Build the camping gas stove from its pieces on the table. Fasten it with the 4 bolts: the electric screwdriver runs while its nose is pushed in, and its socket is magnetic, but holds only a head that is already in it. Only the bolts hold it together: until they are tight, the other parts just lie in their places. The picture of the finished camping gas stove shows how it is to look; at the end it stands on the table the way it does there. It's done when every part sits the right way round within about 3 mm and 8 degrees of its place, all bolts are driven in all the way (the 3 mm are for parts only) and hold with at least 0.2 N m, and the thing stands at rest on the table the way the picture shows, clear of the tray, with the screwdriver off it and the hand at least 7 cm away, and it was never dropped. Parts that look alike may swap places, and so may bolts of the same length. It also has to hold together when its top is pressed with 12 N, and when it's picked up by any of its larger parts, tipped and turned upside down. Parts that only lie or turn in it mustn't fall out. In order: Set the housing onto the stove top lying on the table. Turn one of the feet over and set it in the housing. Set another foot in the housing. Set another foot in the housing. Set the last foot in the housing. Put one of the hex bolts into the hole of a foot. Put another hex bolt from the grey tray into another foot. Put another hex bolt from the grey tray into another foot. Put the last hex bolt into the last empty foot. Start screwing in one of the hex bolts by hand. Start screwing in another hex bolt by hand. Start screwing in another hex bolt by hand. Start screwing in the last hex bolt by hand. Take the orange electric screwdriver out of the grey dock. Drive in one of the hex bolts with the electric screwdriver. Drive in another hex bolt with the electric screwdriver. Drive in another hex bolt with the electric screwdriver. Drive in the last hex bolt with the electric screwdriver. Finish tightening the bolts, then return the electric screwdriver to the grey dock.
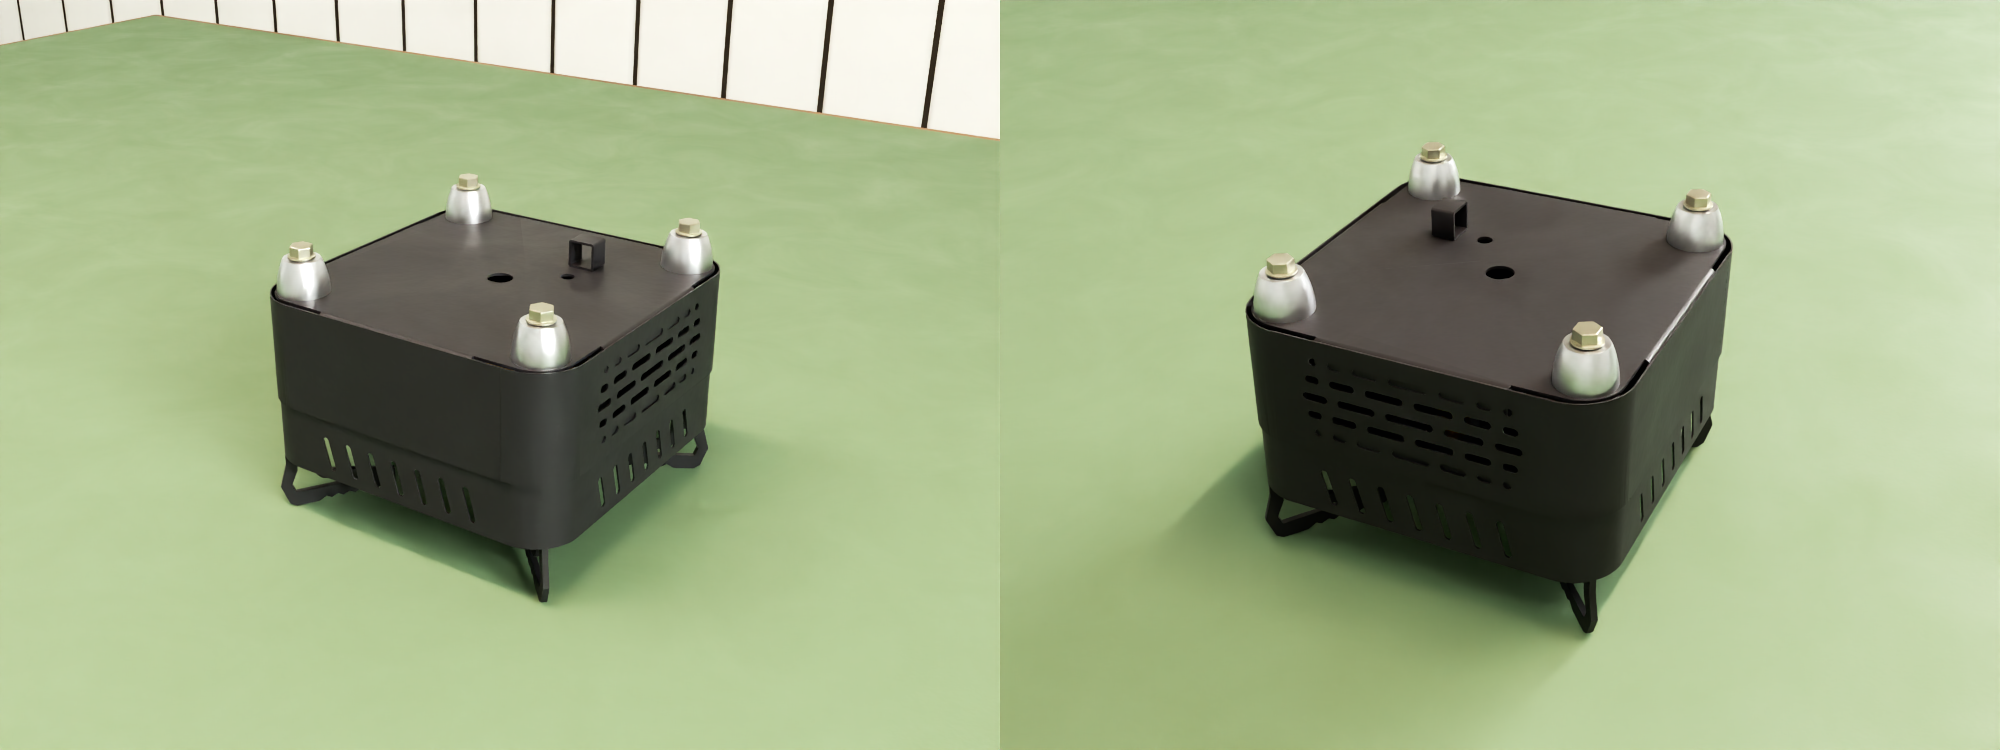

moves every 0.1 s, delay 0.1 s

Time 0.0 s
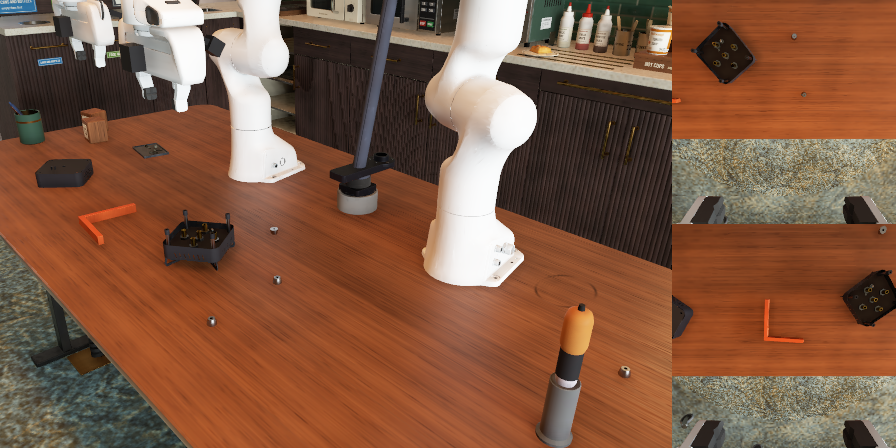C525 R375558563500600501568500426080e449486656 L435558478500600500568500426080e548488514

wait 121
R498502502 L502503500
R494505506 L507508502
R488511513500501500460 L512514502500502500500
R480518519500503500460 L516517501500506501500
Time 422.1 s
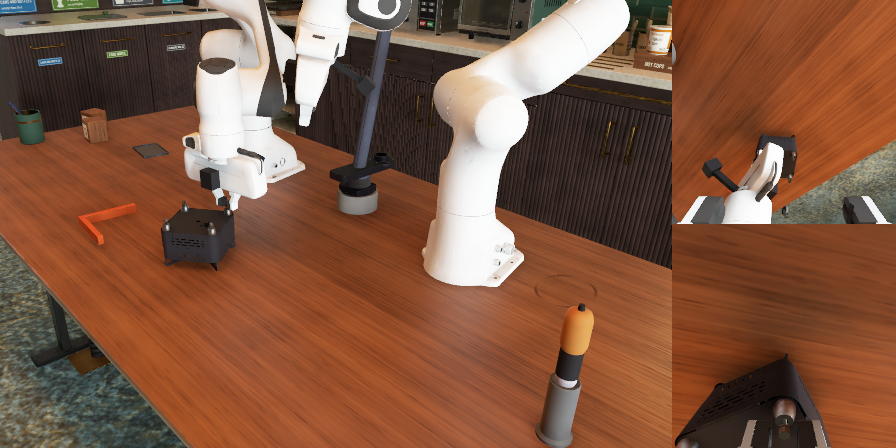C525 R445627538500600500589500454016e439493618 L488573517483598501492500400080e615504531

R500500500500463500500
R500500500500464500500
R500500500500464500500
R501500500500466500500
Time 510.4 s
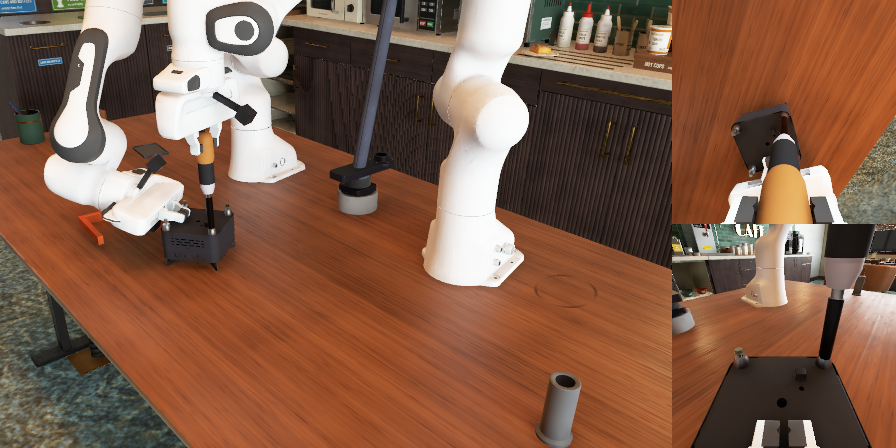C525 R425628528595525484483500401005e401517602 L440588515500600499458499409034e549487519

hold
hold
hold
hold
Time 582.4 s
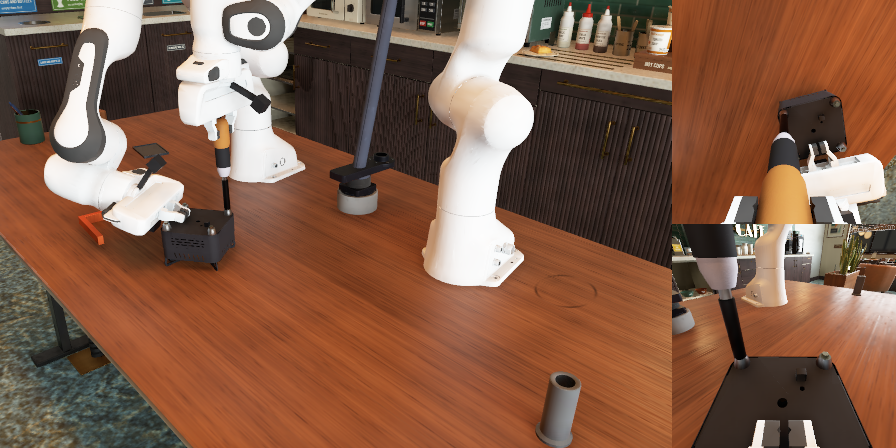C525 R425628529595525484483500401005e401517602 L444588538498600501458500409034e553487525

hold
L501508499
hold
hold
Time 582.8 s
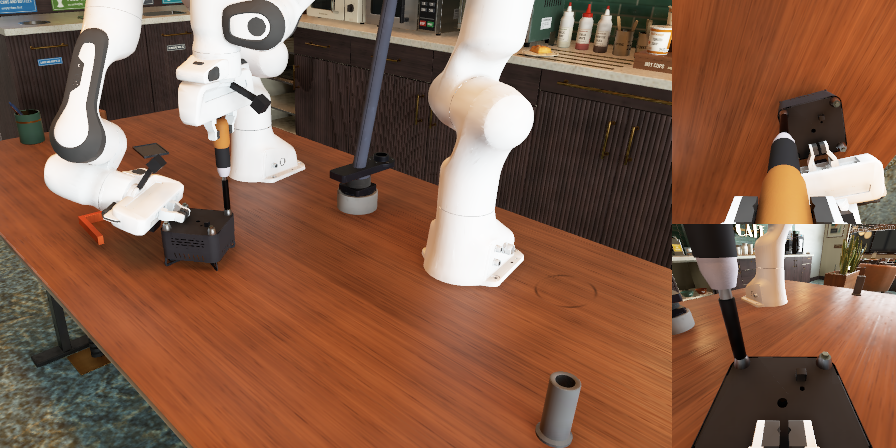C525 R425628529595525484483500401005e401517602 L444588538498600501458500409034e553487525

L501507499
hold
hold
hold
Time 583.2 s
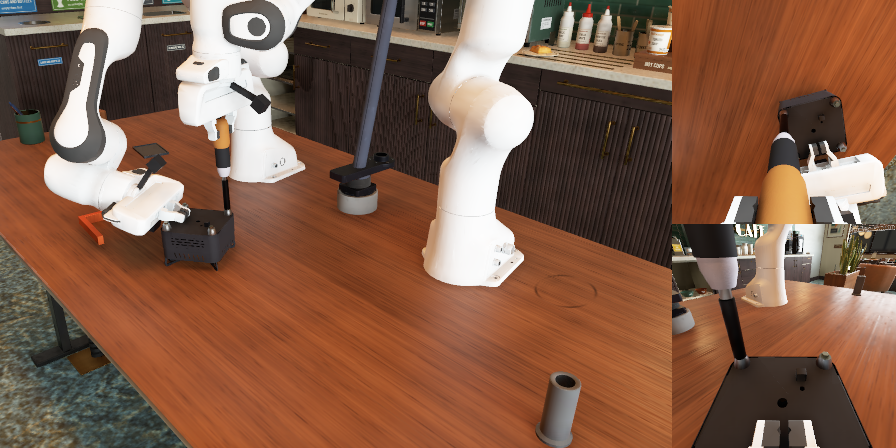C525 R425628529595525484483500401005e401517602 L444588538498600501458500409034e553487525

hold
hold
hold
hold
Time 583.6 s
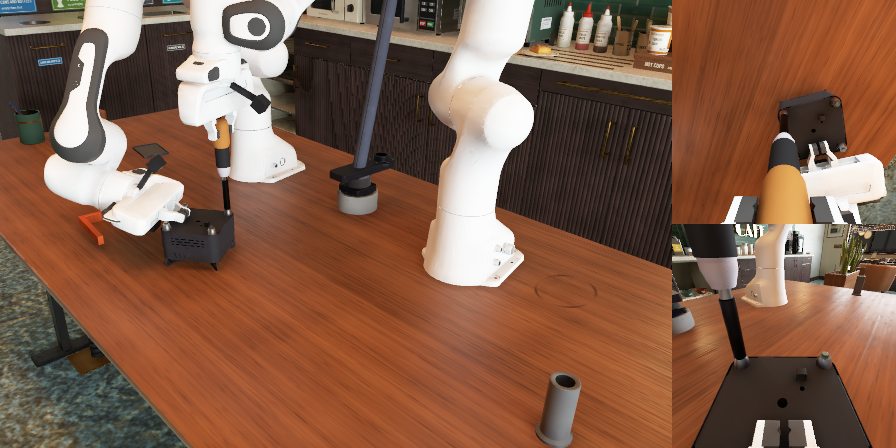C525 R425628529595525484483500401005e401517602 L444588538498600501458500409034e553487525

hold
hold
hold
hold
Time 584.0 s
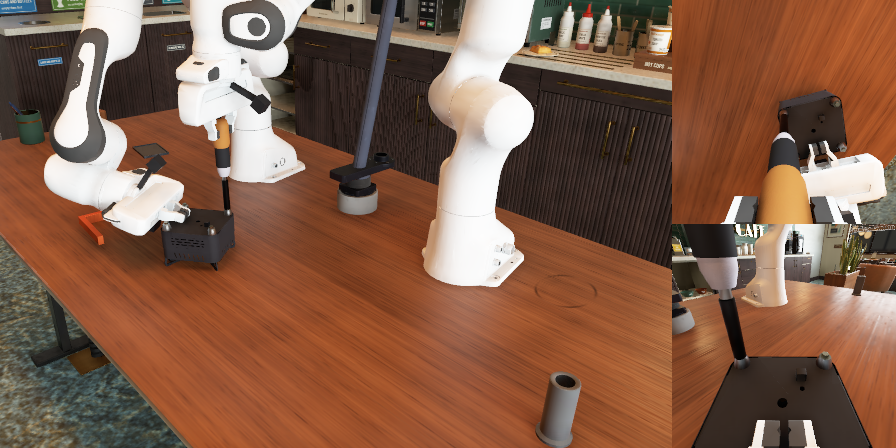C525 R425628529595525484483500401005e401517602 L444588538498600501458500409034e553487525

hold
hold
hold
hold
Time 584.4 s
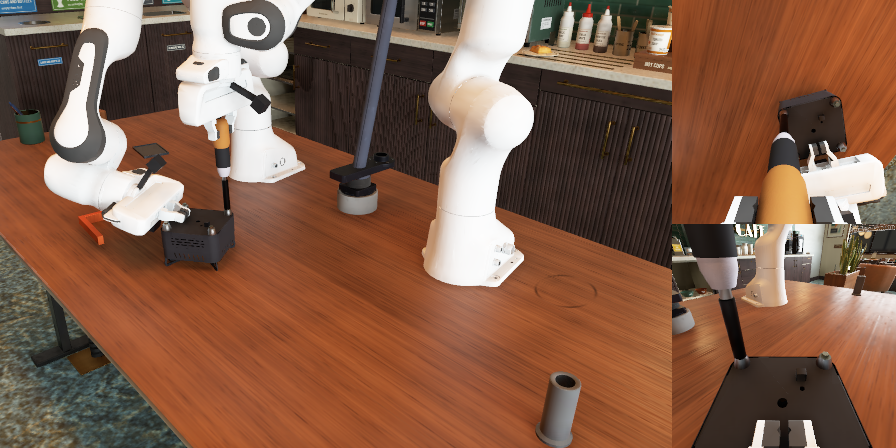C525 R425628529595525484483500401005e401517602 L444588538498600501458500409034e553487525

hold
hold
hold
hold
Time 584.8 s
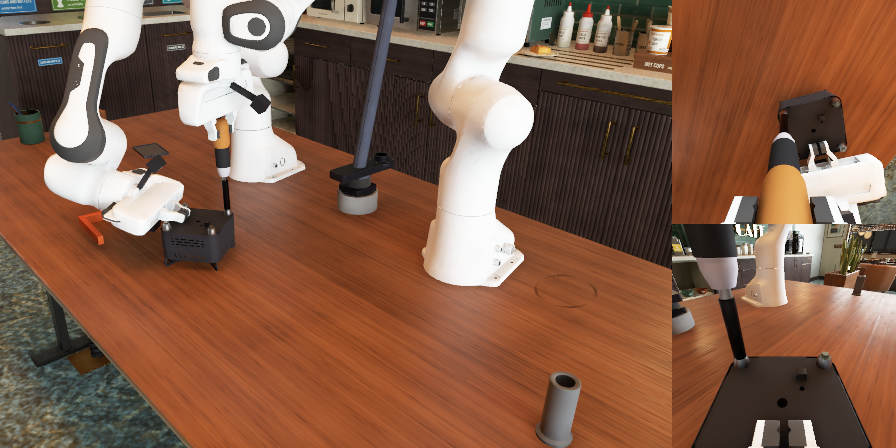C525 R425628529595525484483500401005e401517602 L444588538498600501458500409034e553487525

hold
hold
hold
hold
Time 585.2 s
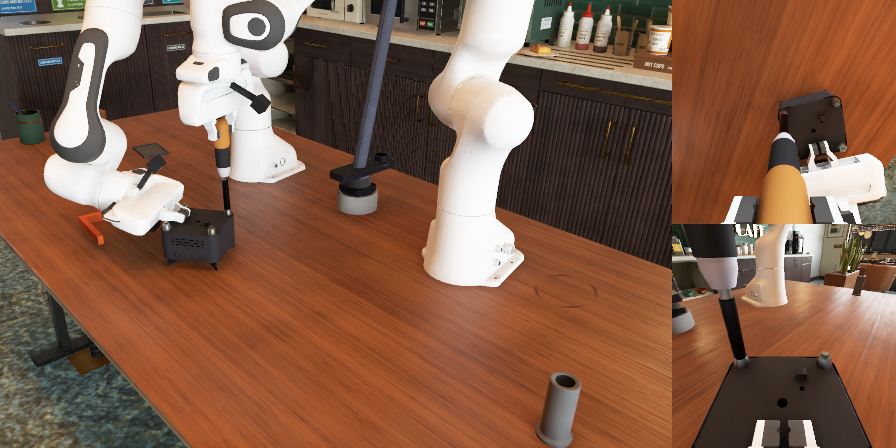C525 R425628529595525484483500401005e401517602 L444588538498600501458500409034e553487525

hold
hold
hold
hold
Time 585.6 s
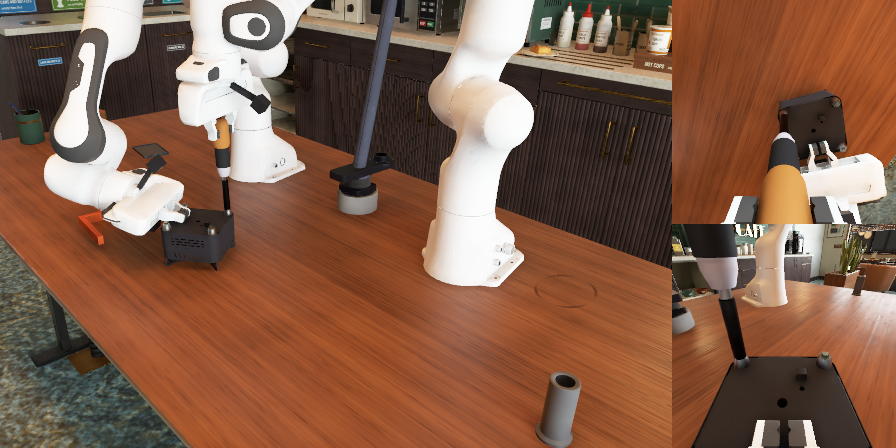C525 R425628529595525484483500401005e401517602 L444588538498600501458500409034e553487525

hold
hold
hold
hold
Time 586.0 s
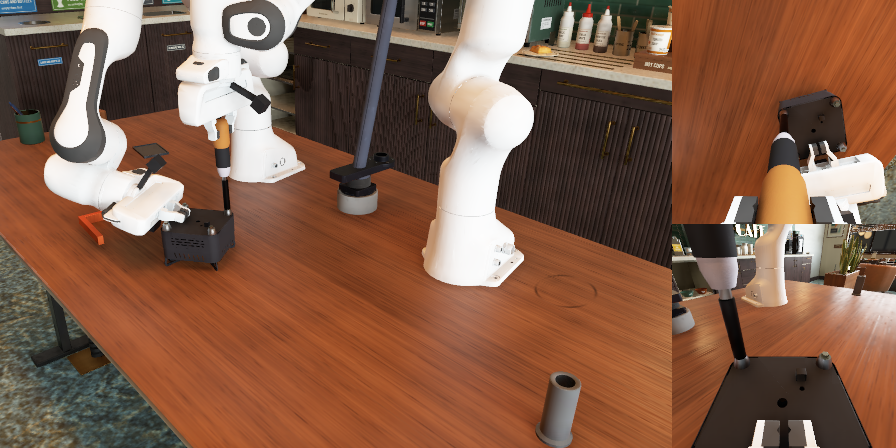C525 R425628529595525484483500401005e401517602 L444588538498600501458500409034e553487525

hold
hold
hold
hold
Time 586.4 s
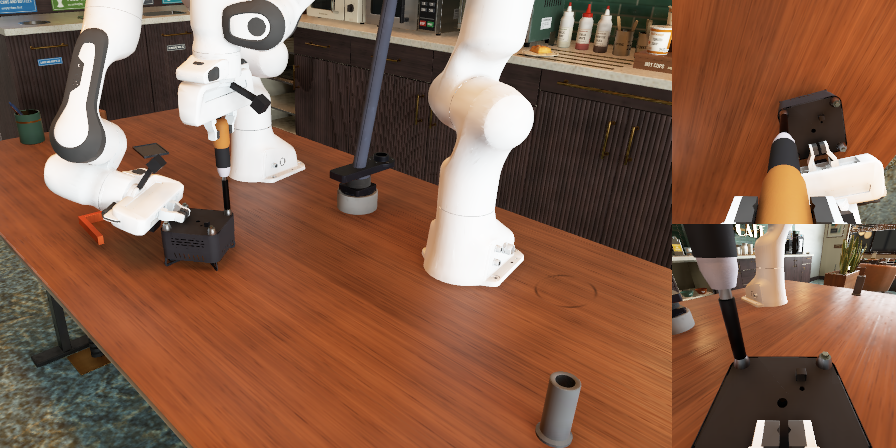C525 R425628529595525484483500401005e401517602 L444588538498600501458500409034e553487525

hold
hold
hold
hold
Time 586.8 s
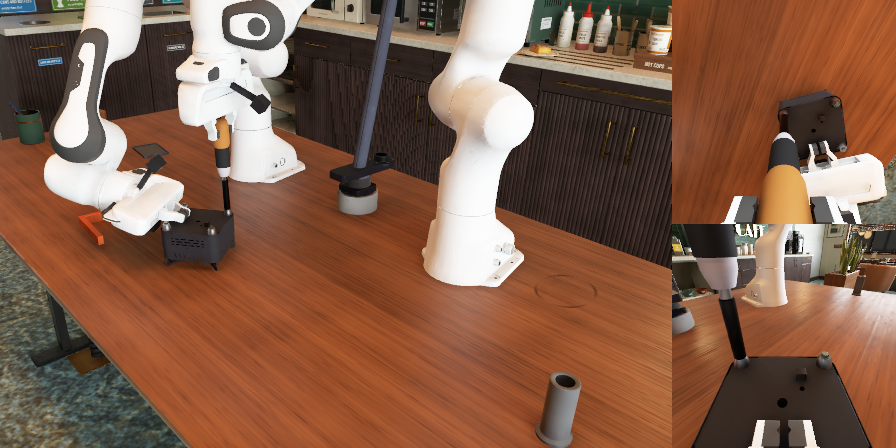C525 R425628529595525484483500401005e401517602 L444588538498600501458500409034e553487525

hold
hold
hold
hold
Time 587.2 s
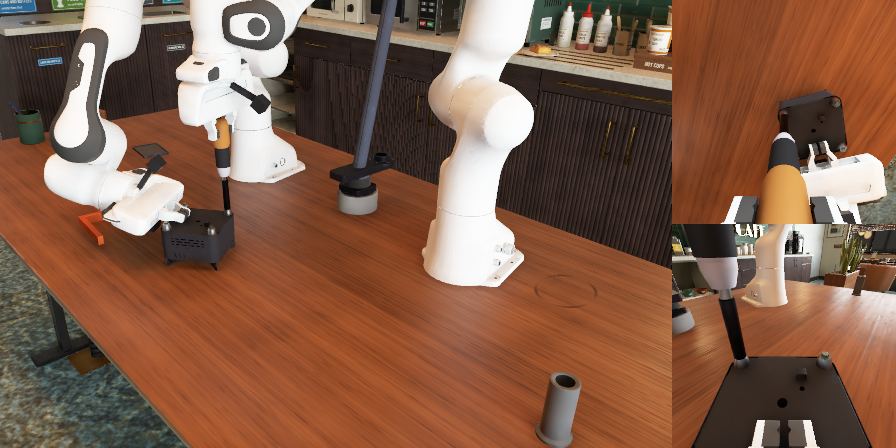C525 R425628529595525484483500401005e401517602 L444588538498600501458500409034e553487525

hold
L501506499
L501502499
L501497500
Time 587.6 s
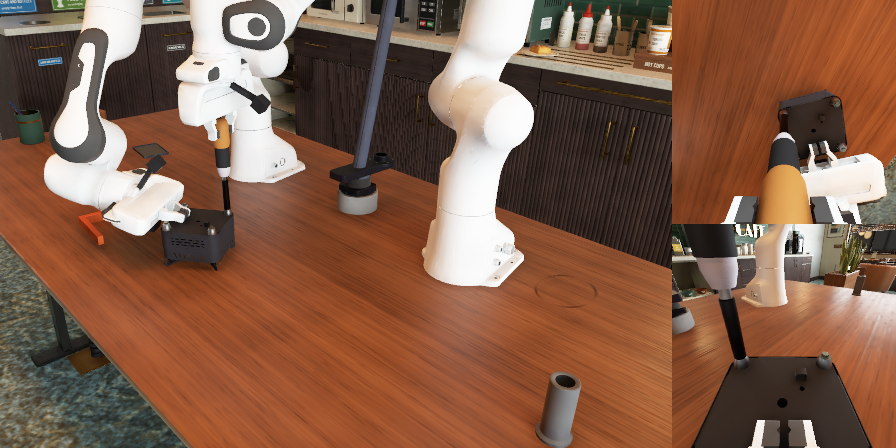C525 R425628529595525484483500401005e401517602 L444588538498600502458500409034e553487525

L501492500
L501485500
L500474500
L498472491500500500500
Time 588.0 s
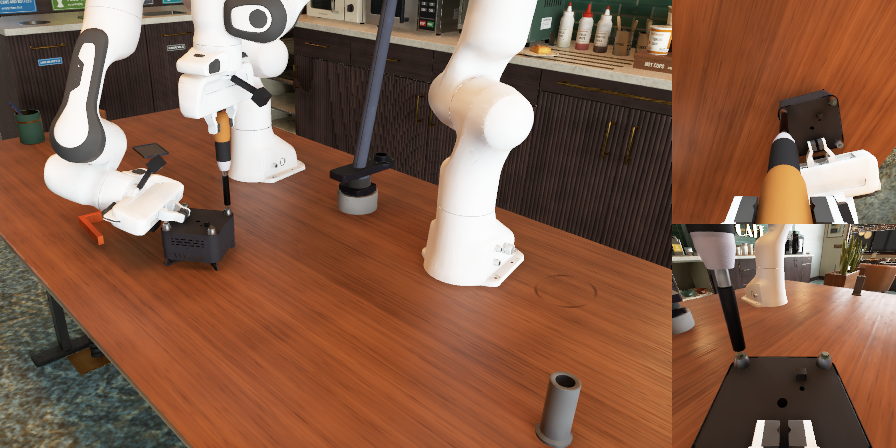C525 R425628529595525484483500401005e401517602 L444582538498600501458500409034e556486526

L496478476
L494487463
L493493458
L494497462
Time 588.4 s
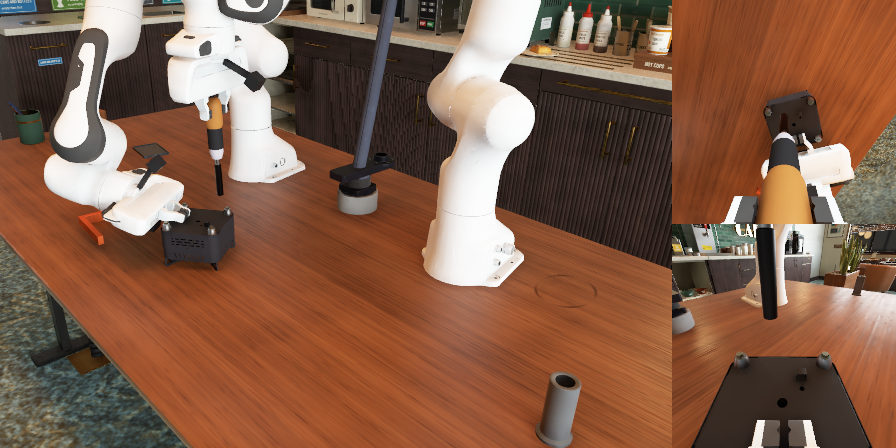C525 R425628529595525484483500401005e401517602 L442576524498600501458500409034e557486524

L496499472
L498501482500500501500
L498502488
L499501494
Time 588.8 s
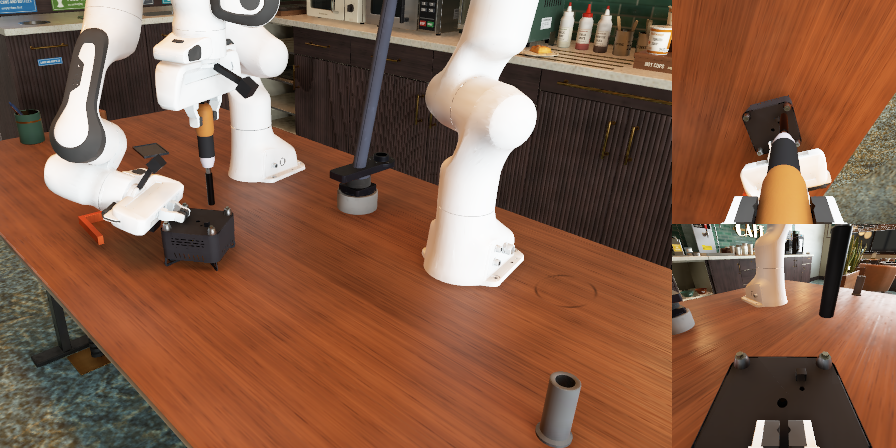C525 R425628529595525484483500401005e401517602 L441576515497600502458500409034e556486523

L499500498
hold
L500499500
hold
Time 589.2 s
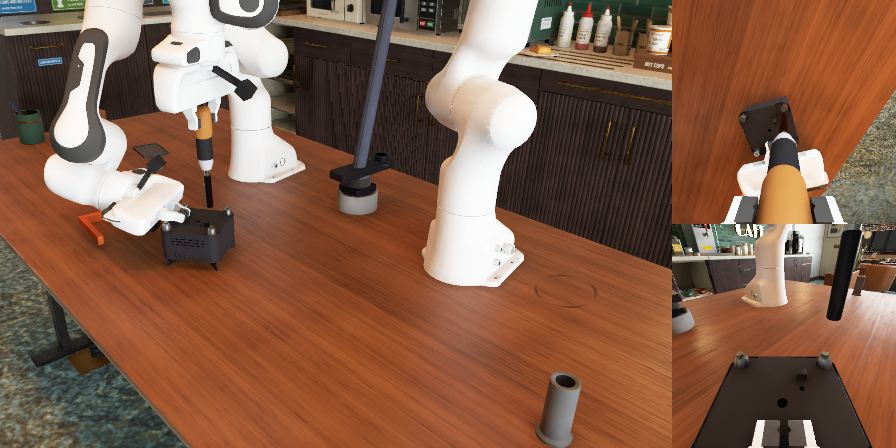C525 R425628529595525484483500401005e401517602 L441576514497600502458500409034e556486523

hold
hold
hold
hold
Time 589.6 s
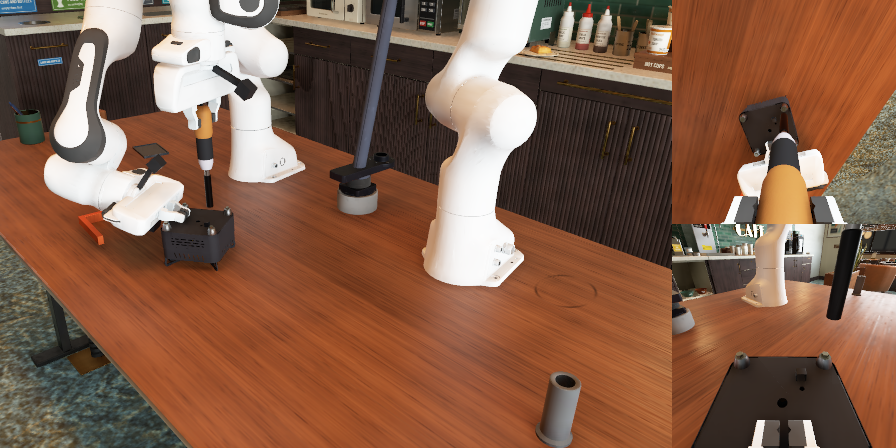C525 R425628529595525484483500401005e401517602 L441576514497600502458500409034e556486523

hold
hold
hold
hold
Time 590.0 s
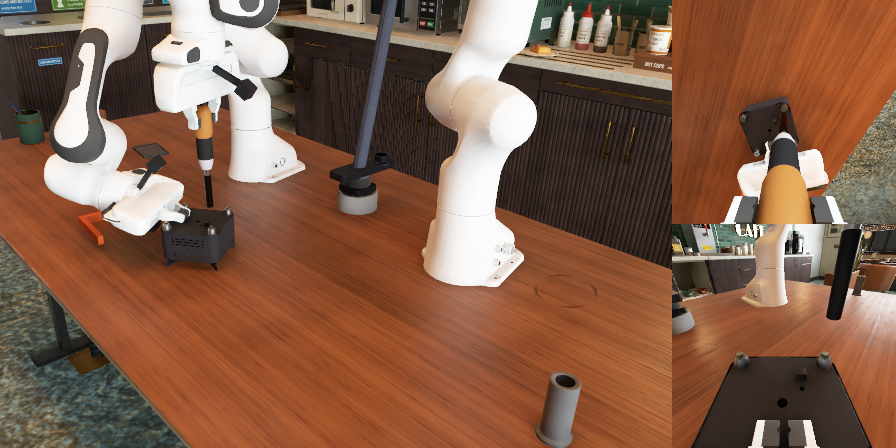C525 R425628529595525484483500401005e401517602 L441576514497600502458500409034e556486523

hold
hold
hold
hold
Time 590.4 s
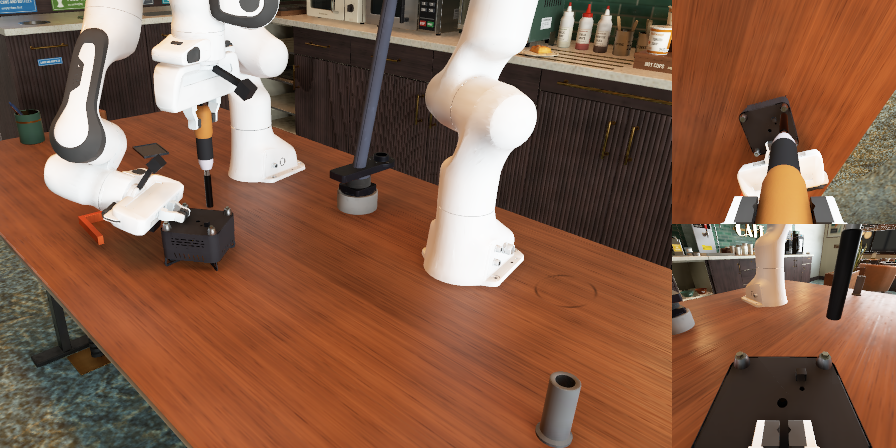C525 R425628529595525484483500401005e401517602 L441576514497600502458500409034e556486523

hold
hold
hold
hold
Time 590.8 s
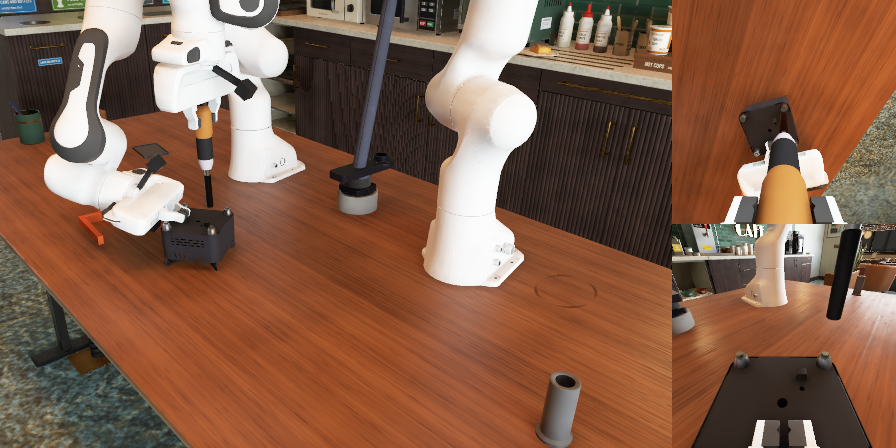C525 R425628529595525484483500401005e401517602 L441576514497600502458500409034e556486523

hold
hold
hold
hold
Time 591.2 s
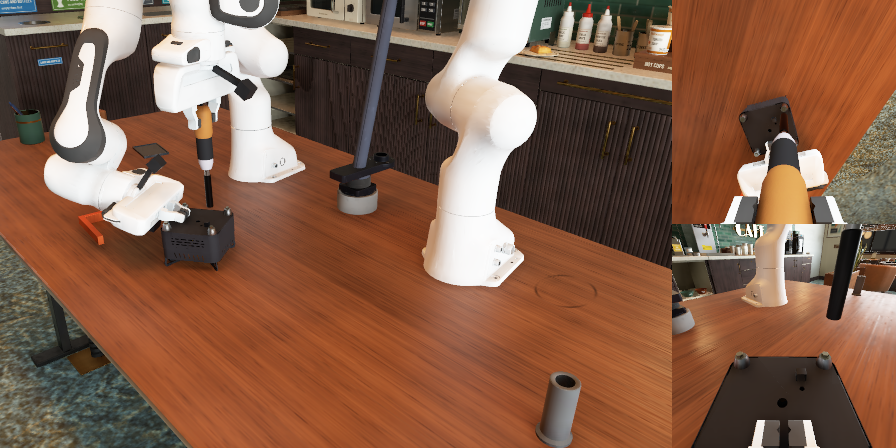C525 R425628529595525484483500401005e401517602 L441576514497600502458500409034e556486523

hold
hold
hold
hold
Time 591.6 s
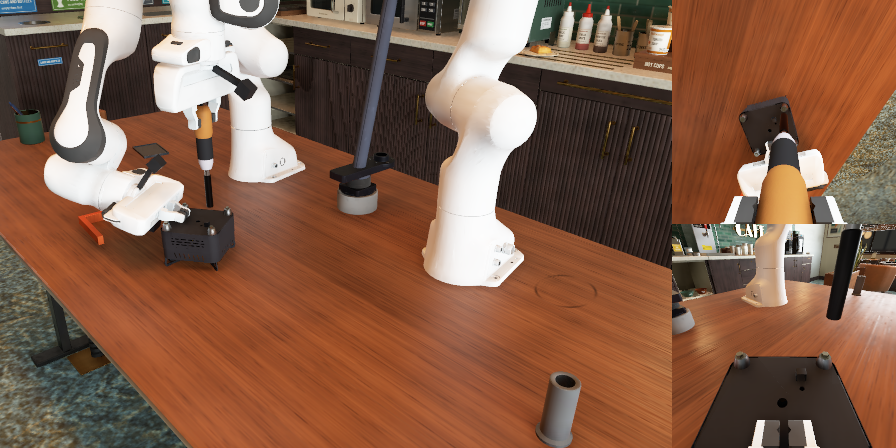C525 R425628529595525484483500401005e401517602 L441576514497600502458500409034e556486523

hold
hold
hold
hold
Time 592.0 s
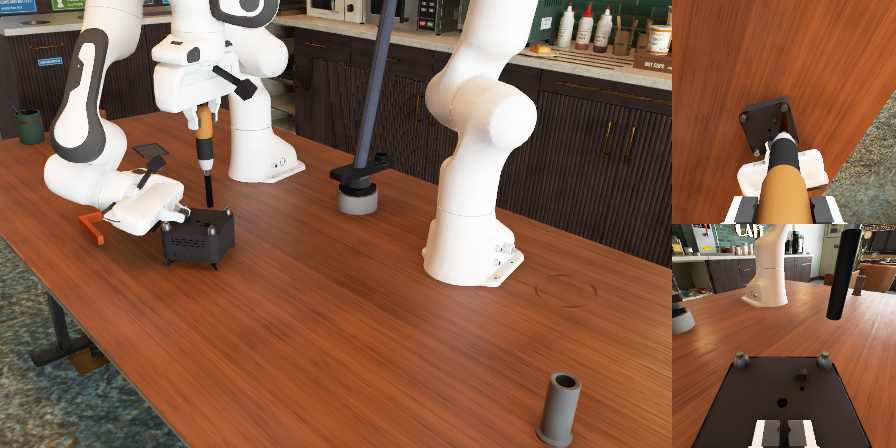C525 R425628529595525484483500401005e401517602 L441576514497600502458500409034e556486523

hold
hold
hold
hold
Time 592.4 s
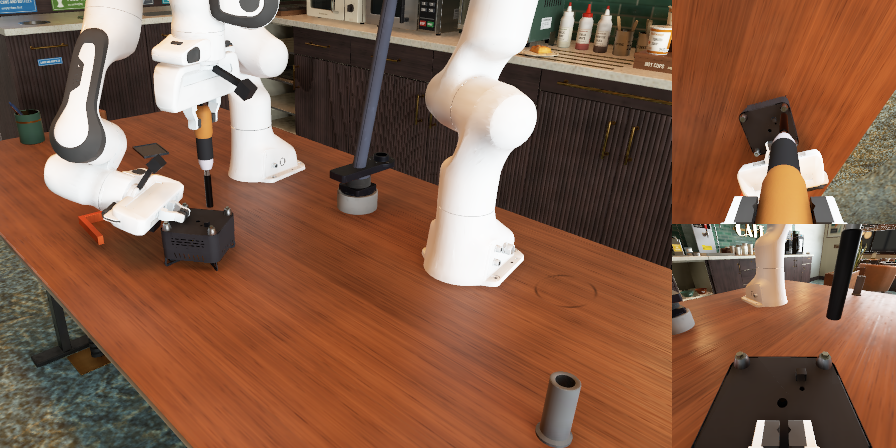C525 R425628529595525484483500401005e401517602 L441576514497600502458500409034e556486523

hold
hold
hold
hold
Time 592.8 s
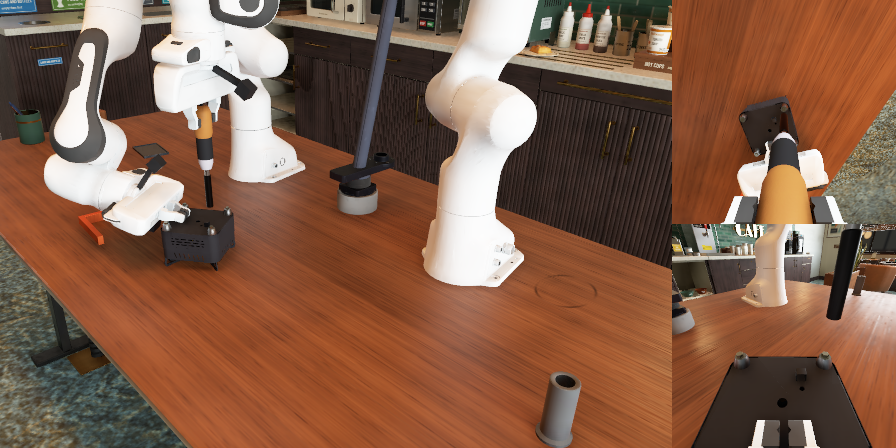C525 R425628529595525484483500401005e401517602 L441576514497600502458500409034e556486523

hold
hold
hold
hold
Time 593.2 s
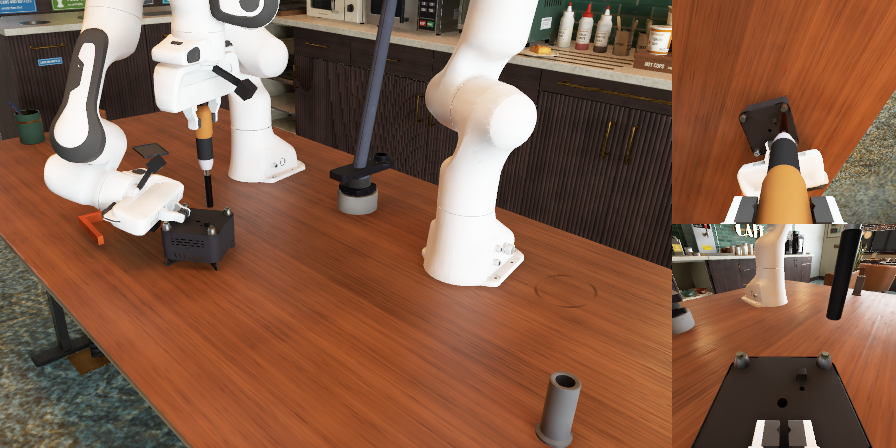C525 R425628529595525484483500401005e401517602 L441576514497600502458500409034e556486523

hold
L500501500
L499504501
L499509501
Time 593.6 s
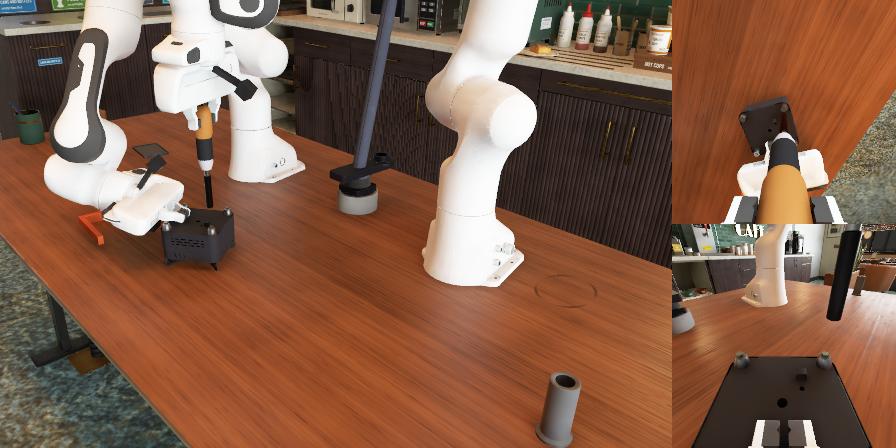C525 R425628529595525484483500401005e401517602 L441577514497600502458500409034e556486523

L499514501
L499514501
L500512500
L500508500
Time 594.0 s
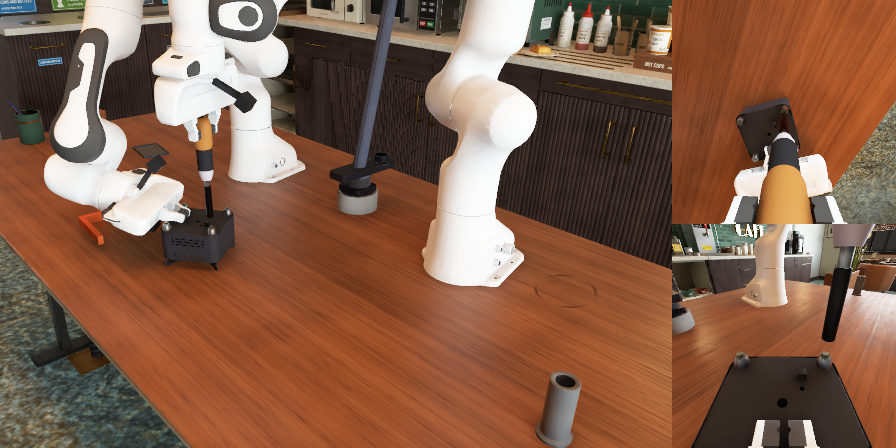C525 R425628529595525484483500401005e401517602 L440583515497600501458500409034e553487521

L499506500
L500505500
L501505499
L501503499
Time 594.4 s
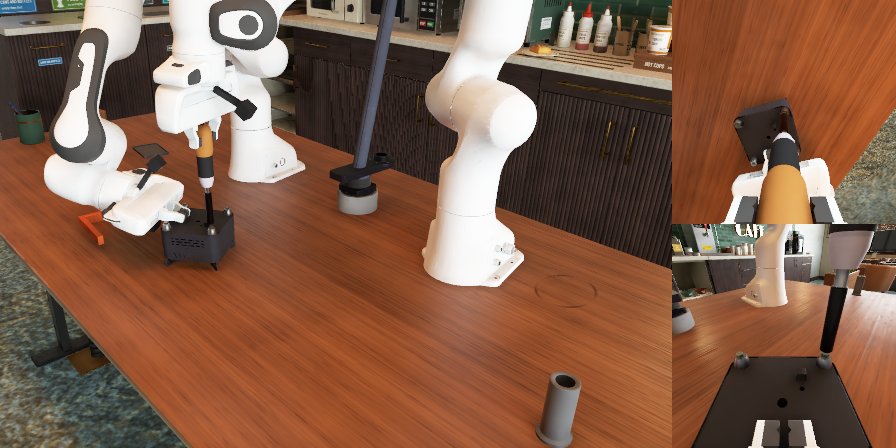C525 R425628529595525484483500401005e401517602 L440585515497600501458500409034e552487521

L500502500
hold
hold
hold
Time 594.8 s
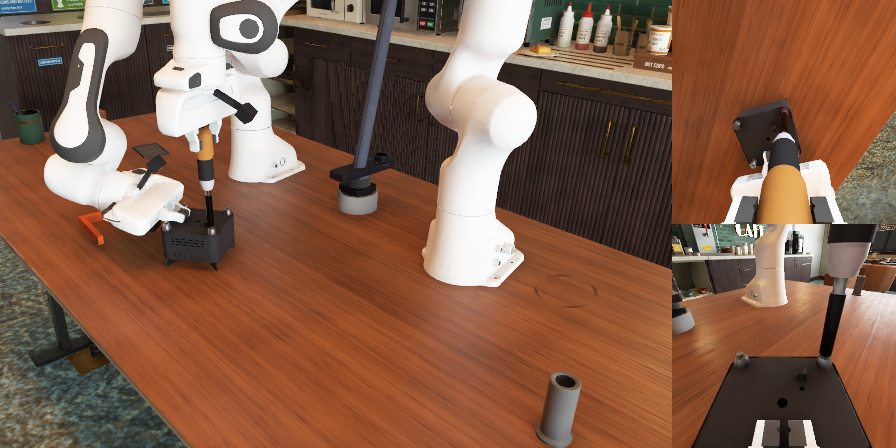C525 R425628529595525484483500401005e401517602 L440586515497600501458500409034e551487521

hold
hold
hold
hold
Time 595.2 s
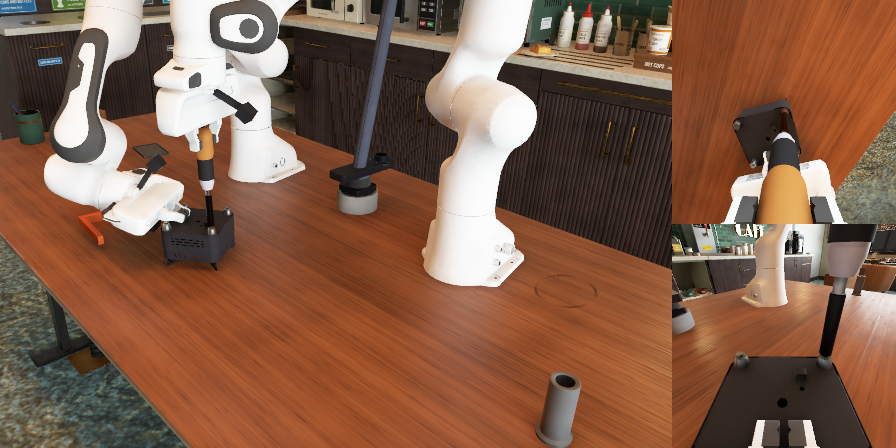C525 R425628529595525484483500401005e401517602 L440586515497600502458500409034e551487521

hold
hold
hold
hold
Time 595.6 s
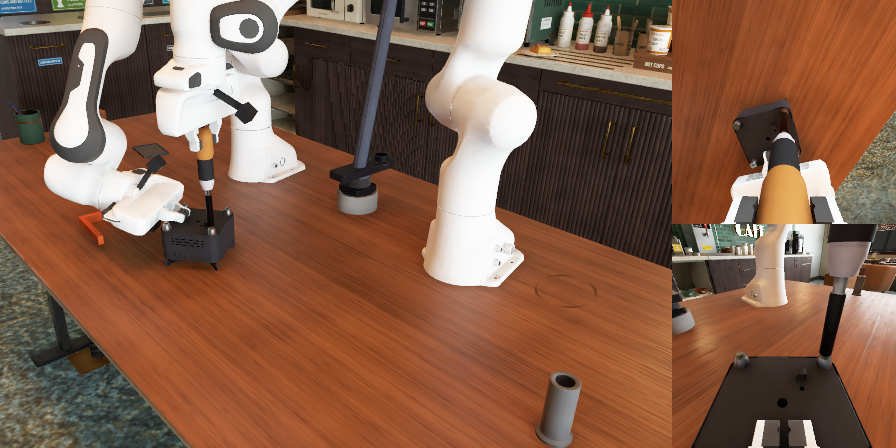C525 R425628529595525484483500401005e401517602 L440586515497600502458500409034e551487521

L500501500
L500504500
L501506500
L501507500
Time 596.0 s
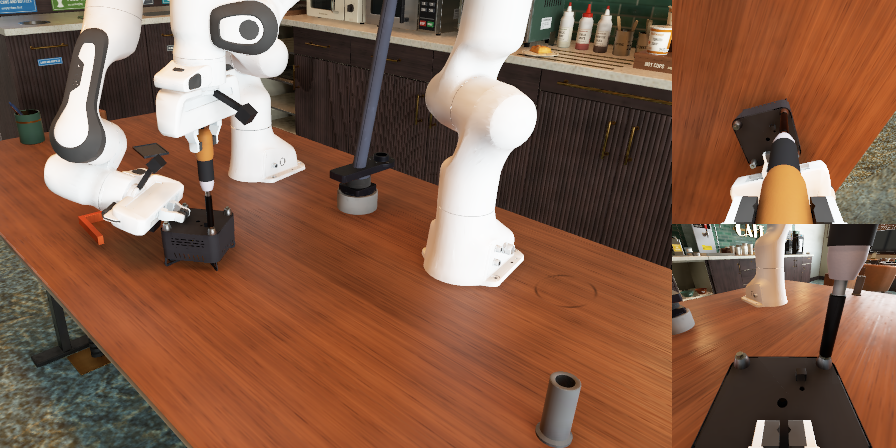C525 R425628529595525484483500401005e401517602 L440587515497600501458500409034e551487521

L501507500
L500506500
L500506500
L500507500
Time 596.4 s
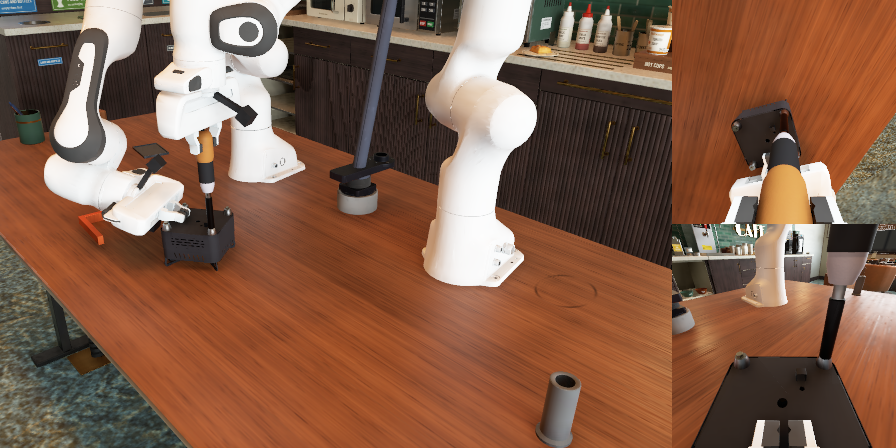C525 R425628529595525484483500401005e401517602 L440588515497600501458500409034e550487521

hold
L500506500
hold
L501507500
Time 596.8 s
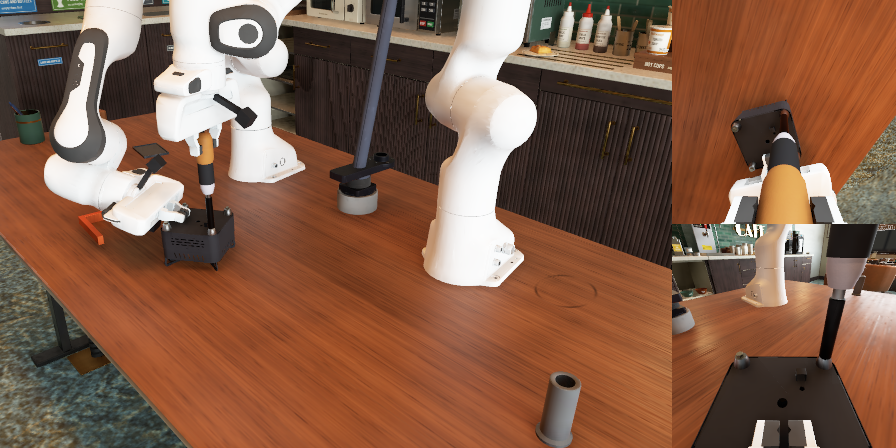C525 R425628529595525484483500401005e401517602 L440588514497600501458500409034e550487520

hold
hold
hold
hold
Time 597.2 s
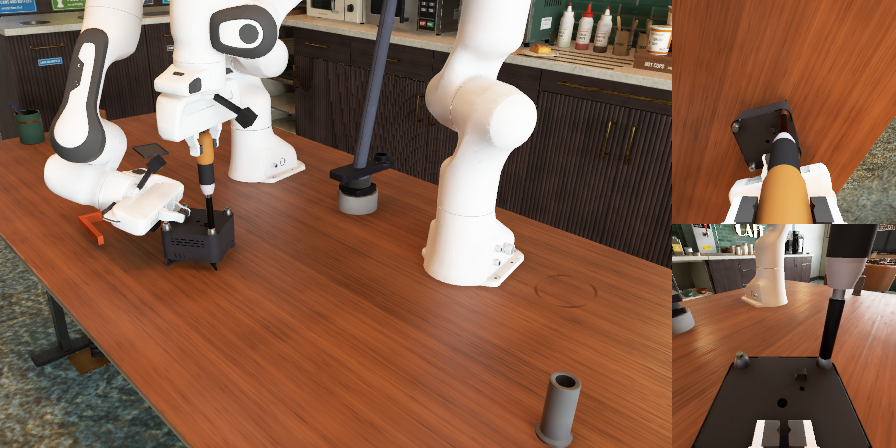C525 R425628529595525484483500401005e401517602 L440588514497600501458500409034e550487520

hold
hold
hold
hold
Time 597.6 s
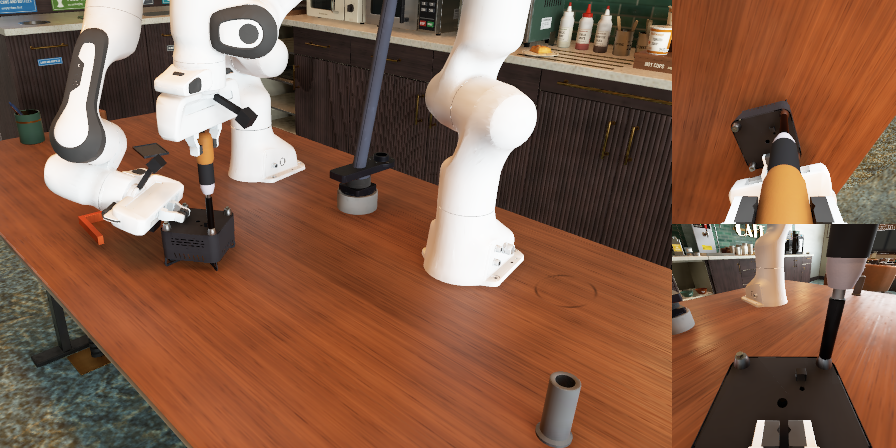C525 R425628529595525484483500401005e401517602 L440588514497600501458500409034e550487520

hold
hold
hold
hold
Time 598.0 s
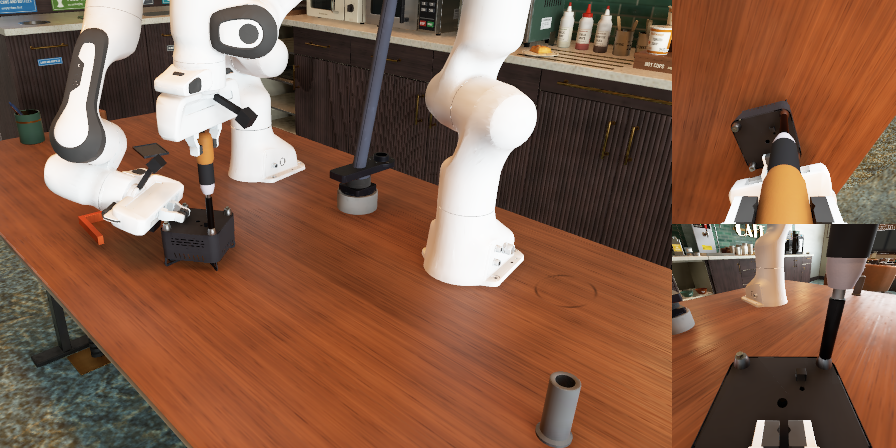C525 R425628529595525484483500401005e401517602 L440588514497600501458500409034e550487520

hold
hold
hold
hold
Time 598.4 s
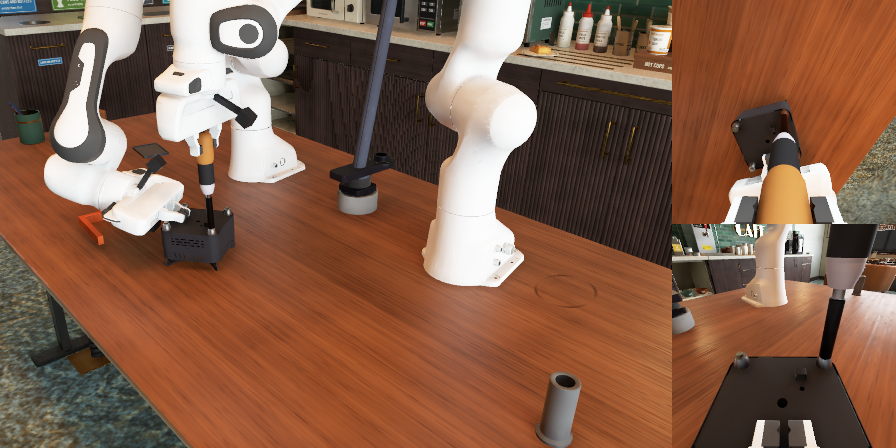C525 R425628529595525484483500401005e401517602 L440588514497600501458500409034e550487520

hold
hold
hold
hold
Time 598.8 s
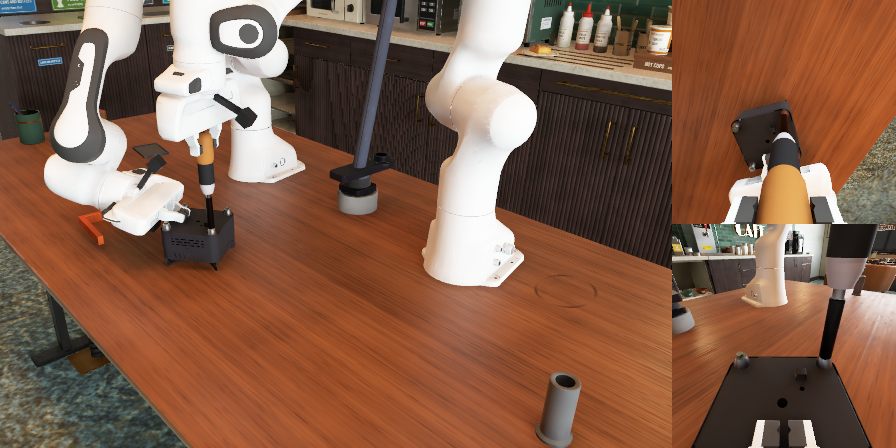C525 R425628529595525484483500401005e401517602 L440588514497600501458500409034e550487520

hold
hold
hold
hold
